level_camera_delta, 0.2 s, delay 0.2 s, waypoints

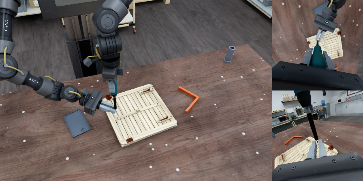R -96 852 655, 94 19 -28, -28 0 -96, 9. L -87 692 652, 0 100 0, 13 0 99, 34. Base. Camera 1007, 1 74 67, 100 -1 0

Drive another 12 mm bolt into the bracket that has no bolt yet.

R477500504500500500501 L501495499500500500466 B500500500
